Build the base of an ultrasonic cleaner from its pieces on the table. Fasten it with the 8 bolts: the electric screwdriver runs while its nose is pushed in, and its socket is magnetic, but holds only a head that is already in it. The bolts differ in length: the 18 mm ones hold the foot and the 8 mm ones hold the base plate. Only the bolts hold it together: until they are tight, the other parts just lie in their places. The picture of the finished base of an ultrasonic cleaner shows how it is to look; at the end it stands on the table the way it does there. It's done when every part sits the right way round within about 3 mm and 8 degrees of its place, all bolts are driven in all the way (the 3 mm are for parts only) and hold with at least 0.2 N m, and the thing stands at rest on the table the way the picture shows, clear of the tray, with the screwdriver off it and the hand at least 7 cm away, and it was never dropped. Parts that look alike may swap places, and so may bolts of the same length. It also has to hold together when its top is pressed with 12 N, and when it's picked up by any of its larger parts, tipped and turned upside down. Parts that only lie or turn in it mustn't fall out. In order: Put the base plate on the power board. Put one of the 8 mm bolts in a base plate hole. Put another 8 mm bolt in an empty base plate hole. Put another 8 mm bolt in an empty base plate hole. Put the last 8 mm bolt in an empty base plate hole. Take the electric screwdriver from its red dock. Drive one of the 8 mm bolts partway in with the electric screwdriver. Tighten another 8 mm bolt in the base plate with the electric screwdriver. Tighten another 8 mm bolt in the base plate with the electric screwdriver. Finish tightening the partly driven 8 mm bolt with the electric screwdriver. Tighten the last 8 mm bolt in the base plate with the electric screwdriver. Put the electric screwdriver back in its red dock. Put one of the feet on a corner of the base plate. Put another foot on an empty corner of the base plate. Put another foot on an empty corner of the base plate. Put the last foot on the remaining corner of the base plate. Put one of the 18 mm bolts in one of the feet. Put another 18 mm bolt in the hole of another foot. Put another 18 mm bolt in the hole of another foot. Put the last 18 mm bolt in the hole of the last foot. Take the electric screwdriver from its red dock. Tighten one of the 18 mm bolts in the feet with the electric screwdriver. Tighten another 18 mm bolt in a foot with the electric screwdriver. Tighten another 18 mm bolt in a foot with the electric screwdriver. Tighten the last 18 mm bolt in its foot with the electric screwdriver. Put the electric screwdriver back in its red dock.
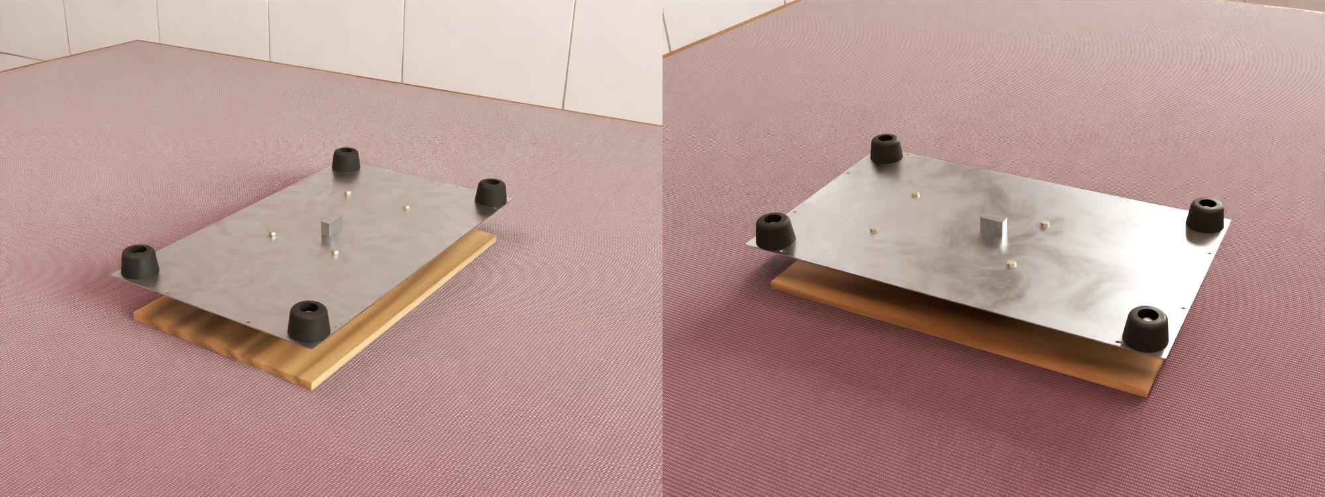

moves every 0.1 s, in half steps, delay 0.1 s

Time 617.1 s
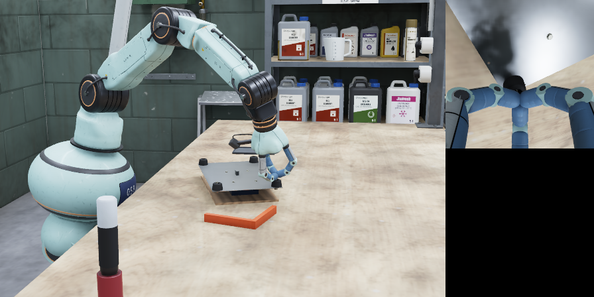C512 R533606646522594527560466572000t500492633i507504632m494504632e466510686

Rt500497500i503502500m497501500
Rt500495500i505503500m495503500
Rt500495500
hold
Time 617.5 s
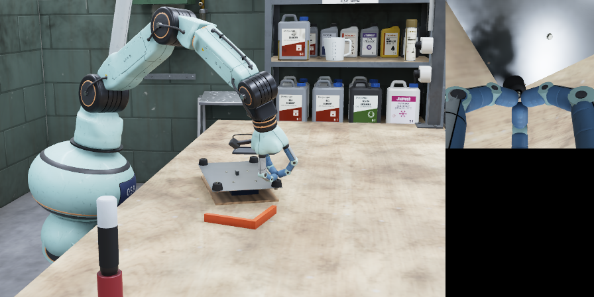C512 R533606646522594527560466572008t500488633i511506632m490506632e466510686

Rm498501501
hold
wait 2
R500498500
R500496500
